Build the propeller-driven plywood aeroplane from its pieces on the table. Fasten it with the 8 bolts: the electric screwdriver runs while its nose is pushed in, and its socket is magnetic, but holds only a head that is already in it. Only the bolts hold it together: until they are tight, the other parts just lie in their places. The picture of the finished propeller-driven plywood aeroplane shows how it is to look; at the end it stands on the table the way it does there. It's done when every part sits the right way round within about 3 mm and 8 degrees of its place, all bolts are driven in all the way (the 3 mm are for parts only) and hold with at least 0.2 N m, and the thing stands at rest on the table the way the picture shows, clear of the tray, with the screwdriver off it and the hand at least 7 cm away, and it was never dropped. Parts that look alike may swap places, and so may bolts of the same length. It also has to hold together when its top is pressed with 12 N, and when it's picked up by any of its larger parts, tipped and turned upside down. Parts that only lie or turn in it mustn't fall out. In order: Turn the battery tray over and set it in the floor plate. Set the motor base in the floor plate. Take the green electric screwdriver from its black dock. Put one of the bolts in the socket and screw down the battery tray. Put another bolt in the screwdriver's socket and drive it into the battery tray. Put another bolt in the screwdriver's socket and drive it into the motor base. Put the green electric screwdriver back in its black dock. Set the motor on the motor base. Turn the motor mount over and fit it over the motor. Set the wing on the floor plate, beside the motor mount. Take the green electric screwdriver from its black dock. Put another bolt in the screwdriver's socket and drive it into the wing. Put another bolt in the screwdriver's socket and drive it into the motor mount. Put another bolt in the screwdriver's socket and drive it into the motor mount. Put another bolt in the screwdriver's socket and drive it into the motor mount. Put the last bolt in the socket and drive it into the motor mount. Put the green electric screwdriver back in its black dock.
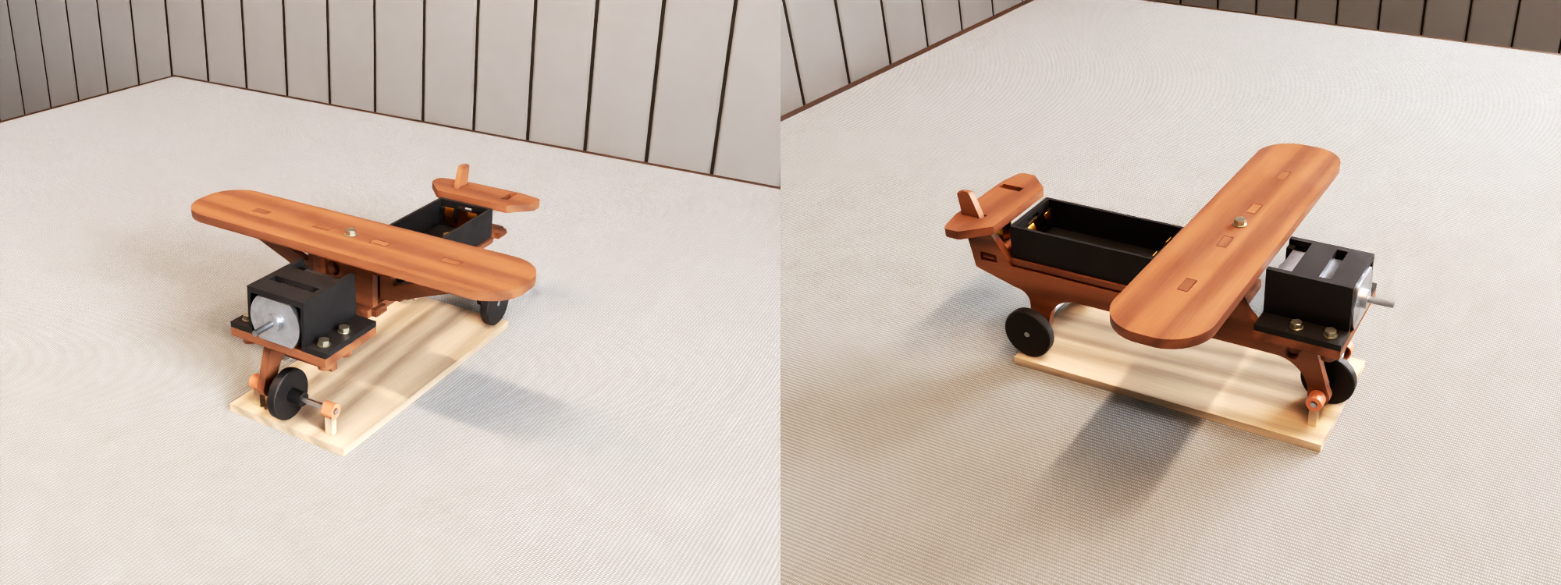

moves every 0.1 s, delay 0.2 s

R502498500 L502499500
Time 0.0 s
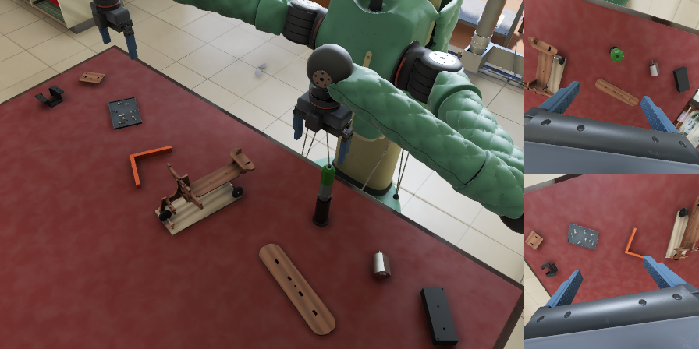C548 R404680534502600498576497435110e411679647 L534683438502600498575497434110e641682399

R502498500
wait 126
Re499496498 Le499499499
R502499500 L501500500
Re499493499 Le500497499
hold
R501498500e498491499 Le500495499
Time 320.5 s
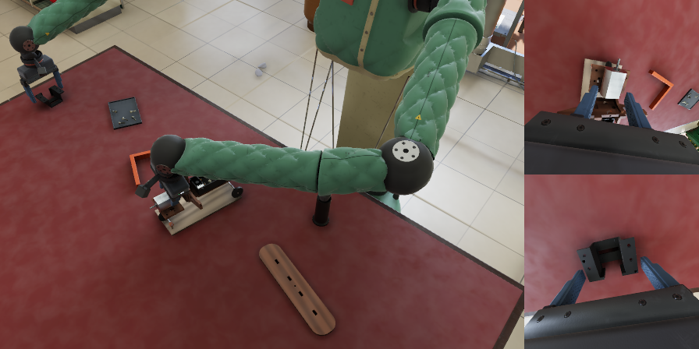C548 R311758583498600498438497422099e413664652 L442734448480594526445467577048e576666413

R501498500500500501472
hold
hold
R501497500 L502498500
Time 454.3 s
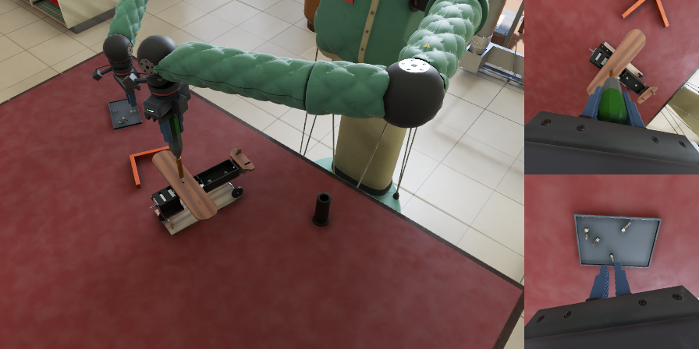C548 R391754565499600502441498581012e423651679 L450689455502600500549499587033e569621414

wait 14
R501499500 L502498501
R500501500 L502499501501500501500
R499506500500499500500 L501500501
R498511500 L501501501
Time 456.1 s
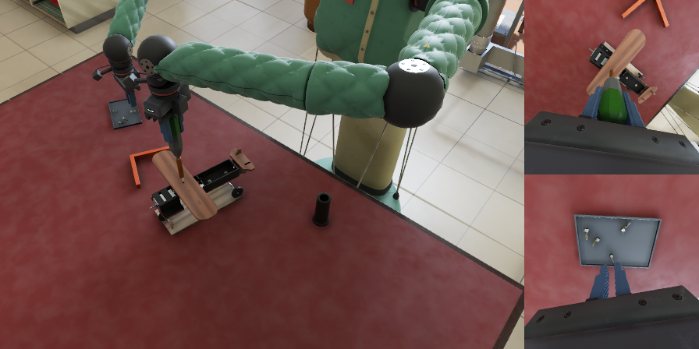C548 R391754565499600502441498581012e423651679 L450689455501600500549499587033e569621414

R498512499500499500500 L501501501
R499510499 L502500501
R500506500 L502500501
R501503500
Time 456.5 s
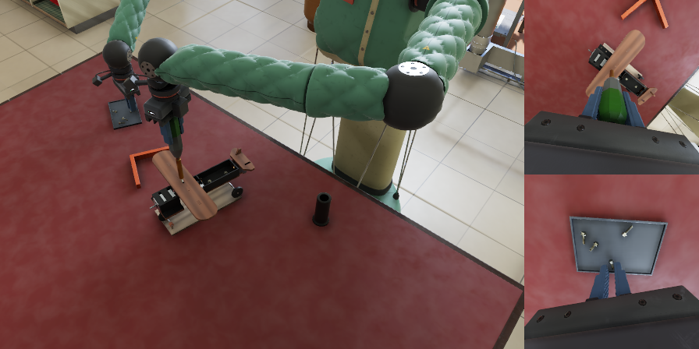C548 R389760564499600502440498580012e422653677 L450691456501600501549499587033e569623414

R501501500500500500497 L502498500
L502498500
R501498500500500501505 L502499500
L502500500
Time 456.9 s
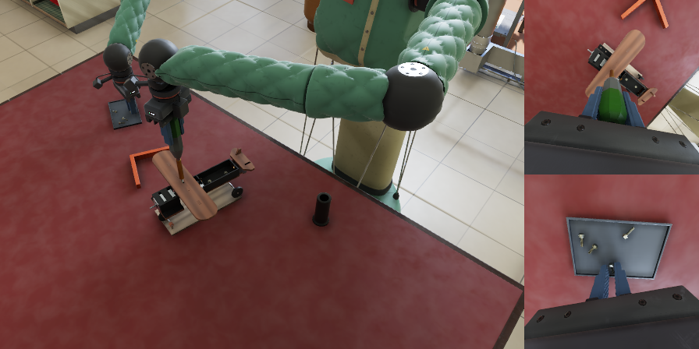C548 R389762564500600502440498580012e422654676 L450691456501600501549499587033e569623414

R501498500500503500507
R500498500500507500500 L501500500
R500497500500510500500
R500497499500511500500
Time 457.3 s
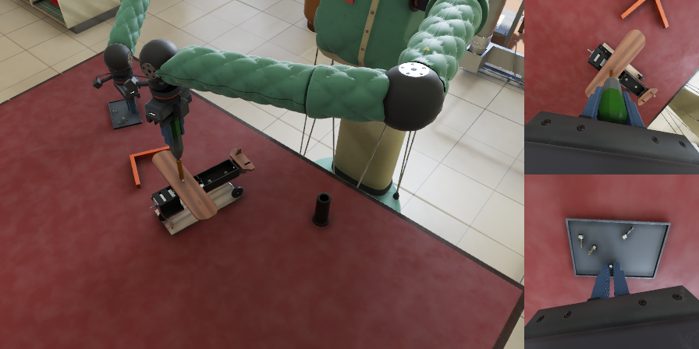C548 R389762564499600502443498582009e422654676 L450691456501600501549499587033e569623413

R500498499500511500500
R500498499500512500500
R501498500500512500500
R501498500500511500500
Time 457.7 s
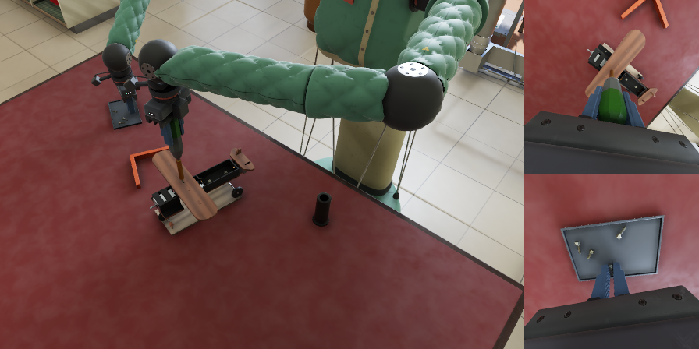C548 R388761564500600502460498592009e422654676 L450691456501600501549498587033e569623414

R501498500500508500514
R501498500500503501504
R501498500500501501500
hold
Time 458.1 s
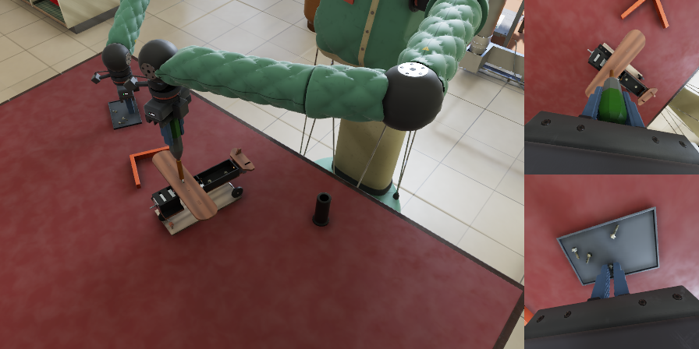C548 R388761564500600502471498596012e422654676 L450691456501600501549499587033e569623414

R502498500
R503498500
R505499500
R506500500
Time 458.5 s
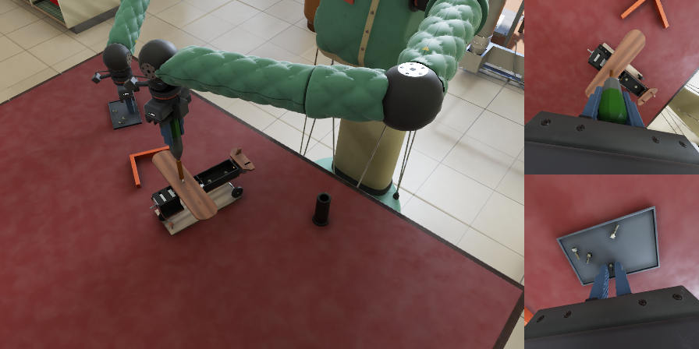C548 R389761564500600502471498596013e422654676 L450691456501600501549498587033e569623414

R505500501
R503500501
R502500501
R502500500
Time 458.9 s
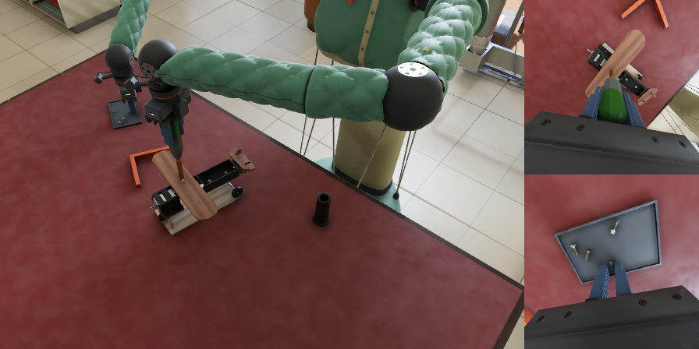C548 R390762564500600502471498596013e422654676 L450691456501600501549499587033e569623414

R502499500500500500487
R501499500
hold
hold
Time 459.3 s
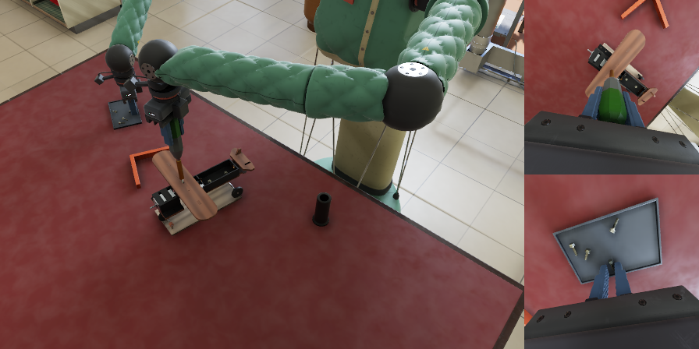C548 R391763564500600502471498596013e422654676 L450691456501600501549499587033e569623414

hold
hold
hold
hold
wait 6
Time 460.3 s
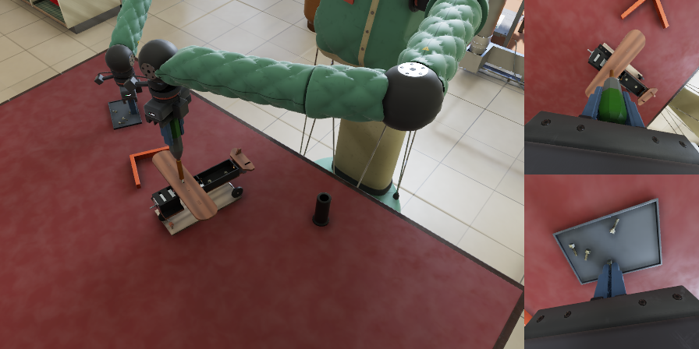C548 R390763564500600502471498596003e422654676 L450691456501600501549499587033e569623414

hold
hold
hold
hold
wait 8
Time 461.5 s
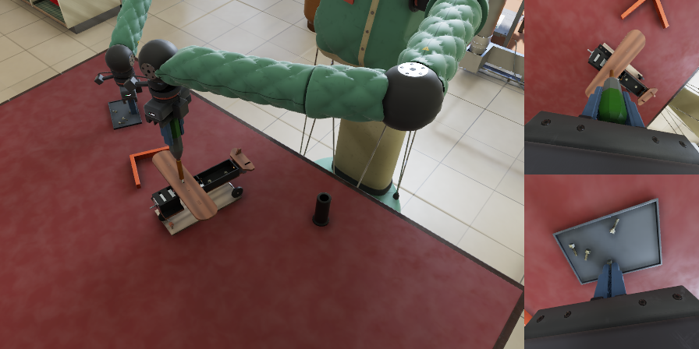C548 R390763564500600502471498596003e422654676 L450691456501600501549499587033e569623414

hold
hold
hold
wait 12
L501498500
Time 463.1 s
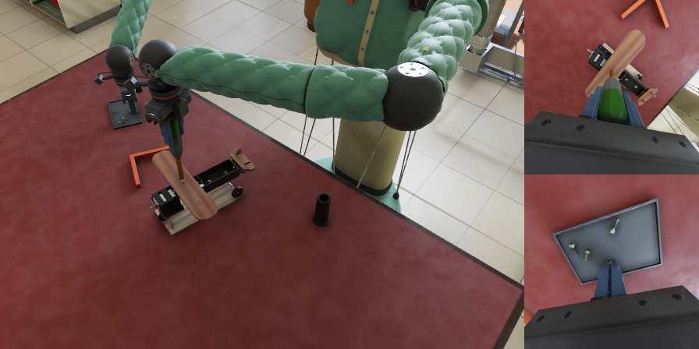C548 R390763564500600502471498596003e422654676 L450691456501600501549499587033e569623414

L502498499
L503498499
L504498499
L504498500
hold
L502498501
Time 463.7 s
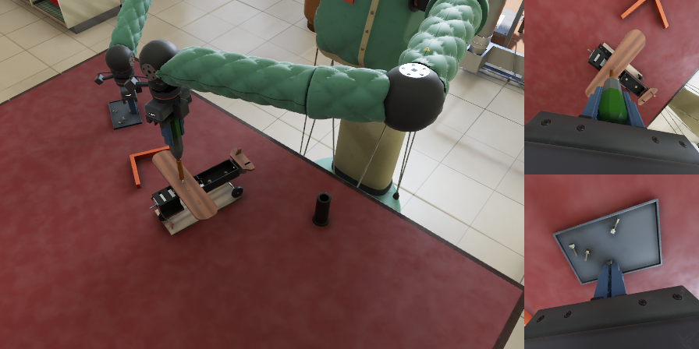C548 R390763564500600502471498596003e422654676 L451691455501600501549498587033e570623413

L501498501
L500499501
hold
L501498500500500500500
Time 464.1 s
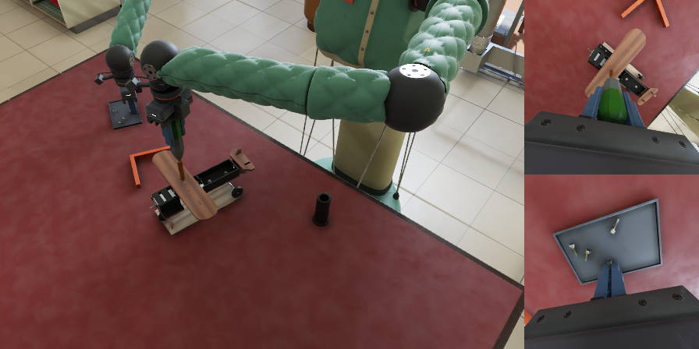C548 R390763564500600502471498596003e422654676 L451692455501600501549499587033e570623413

L501497500
hold
hold
hold
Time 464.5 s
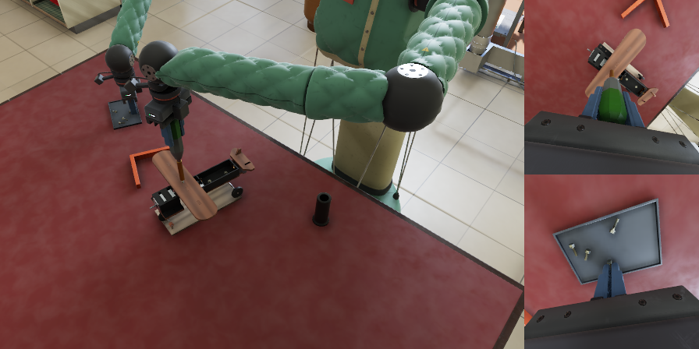C548 R390763564500600502471498596003e422654676 L450692456501600501549498587033e569624414

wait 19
R501497500
R501495500 L501499500
R502491499500499500500 L501500500
R503486496499497499500 L502502500
R506482491499494498500 L502502500
R512480483498488496500 L502502501
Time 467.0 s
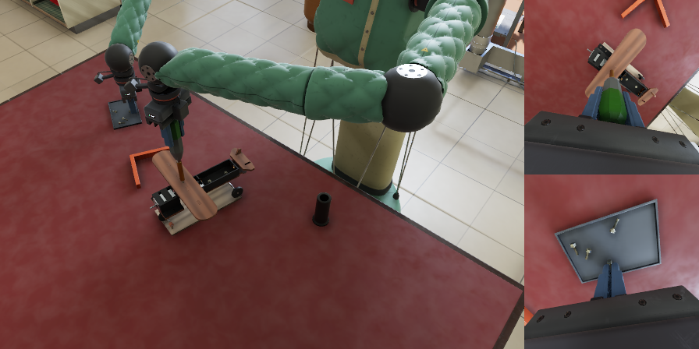C548 R391761564500600502470498595003e422654677 L450693455502600501549498587033e569624414

R517482474496482495500 L501501501
R520485468494477494500 L501502500
R522486463493474492500 L501503499
R521486462492474493500
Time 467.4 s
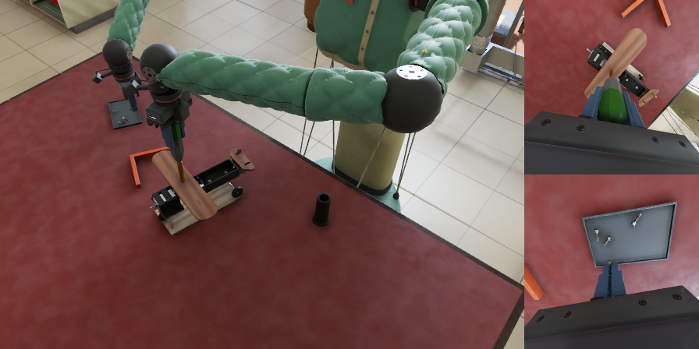C548 R395754557505600499454503589003e421654674 L450694456501600501549499587033e569624414

R521485461491473494500 L501502500
R522485463490474494500
R522484465490474494500e491510472 L502502501
R521484464489474495500
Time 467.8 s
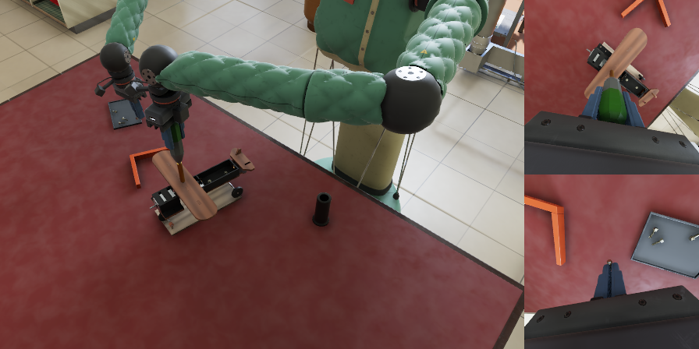C548 R405748538519598491421521558003e416660663 L450694455502600501549498587033e568625414

R521484463488475495500 L502502501
R521485462486475495500 L502503501
R520484461485475496500
R519483462485476497500
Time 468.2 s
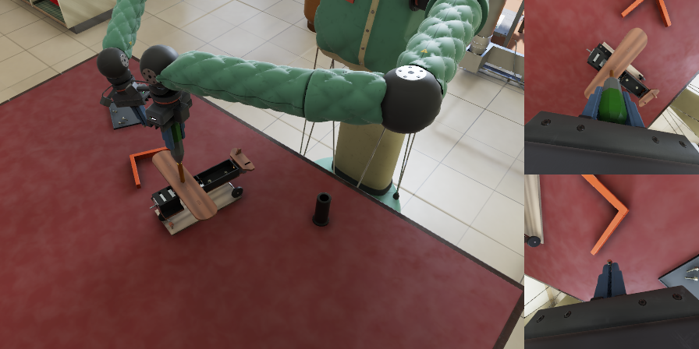C548 R414742523530594485409533524003e414662655 L450695456501600501549499587033e569625414

R519483463485477497500e494513467 L502501500
R520484462484477497500
R520484460483478497500
R522485460482478498500
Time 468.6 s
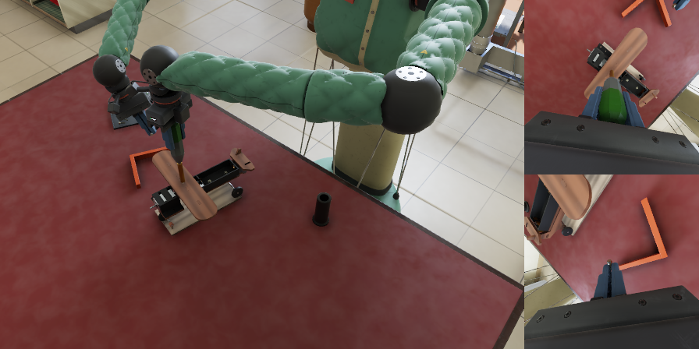C548 R422735506543588478410539480003e412667643 L450695456501600501549499587033e569625414

R523486463481479499500 L501502500
R523487463480479499500
R522490463480480499500 L501502501
R520492463479481499500e504520464
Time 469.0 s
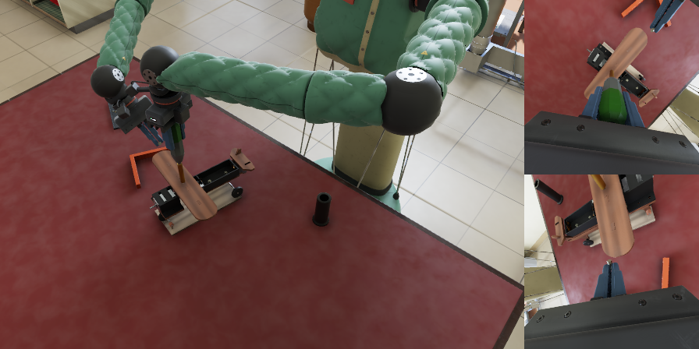C548 R431729489554579472424531442003e411674630 L450695455501600501549498587033e569625414

R519493466480483500500
R516497472483486500500 L501502500
R513503480487490500500 L502503500
R507505488493495500500 L502502501
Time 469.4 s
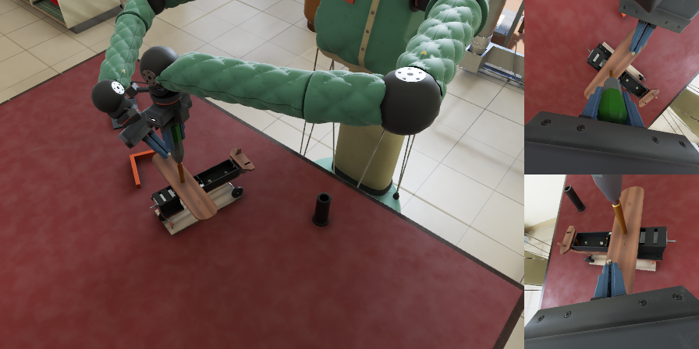C548 R440726473564569466446509416003e412681617 L450695456502600501549498587033e568625414

R503505495497498500500
R501505499 L501502501
R501504501
R501502501
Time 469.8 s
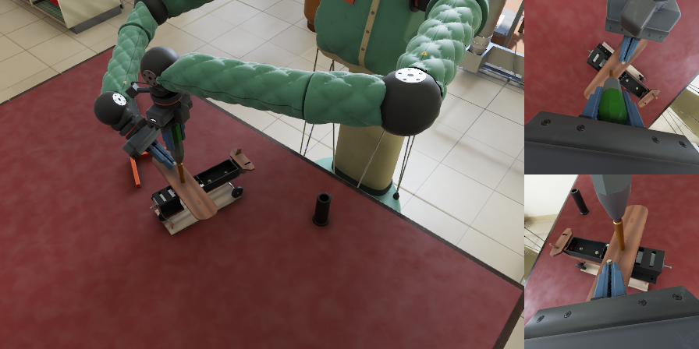C548 R443728467568564464455498411003e414687612 L450695456501600501549498587033e568625414

R501501501
L502502500
hold
hold
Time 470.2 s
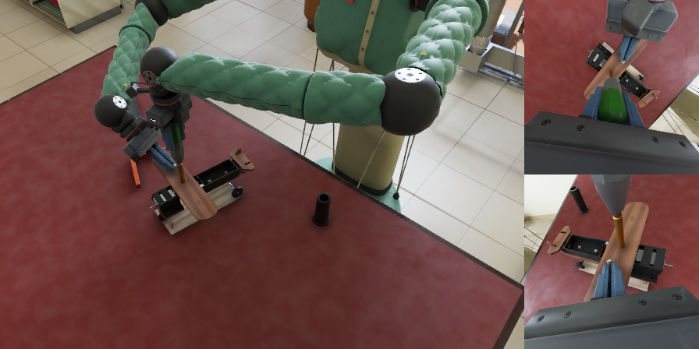C548 R443730467568564464455498411003e415687612 L450696456501600501549498587033e568625414

L502503501
hold
hold
R502499500
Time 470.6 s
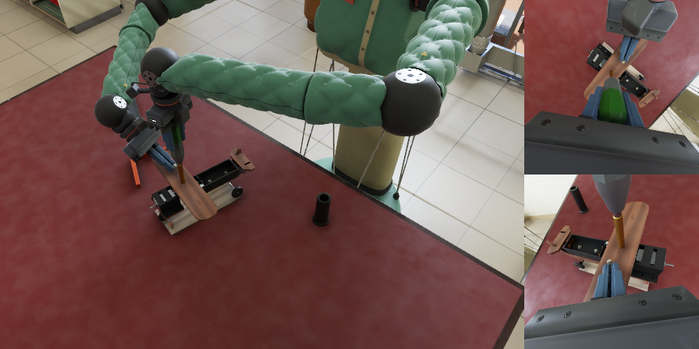C548 R443730467568564464455498411003e415687612 L451696456501600501549499587033e568625414

L501502500
hold
hold
hold
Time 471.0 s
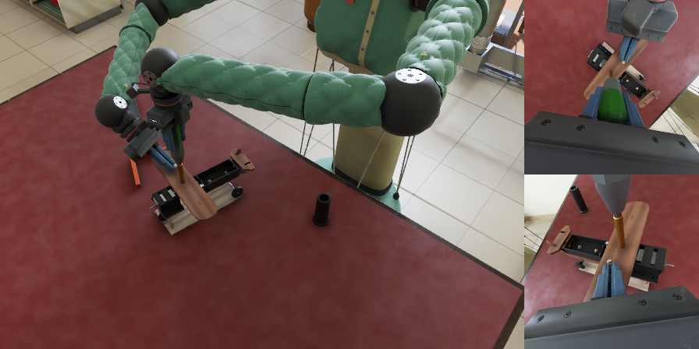C548 R443730467568564464455498411003e415688612 L450696455501600501549498587033e568625414

hold
hold
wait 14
L501500500
R501499501 L501499500
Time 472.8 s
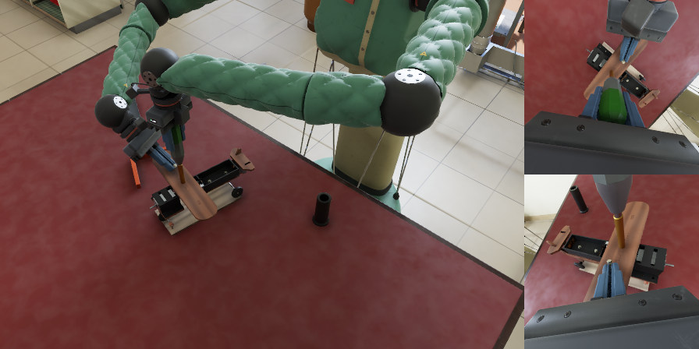C548 R443730467568564464455498411003e415688612 L450696455501600501549498587034e568625414

R501500500 L501498500
L501496501
L501494501
R501500501 L501490501
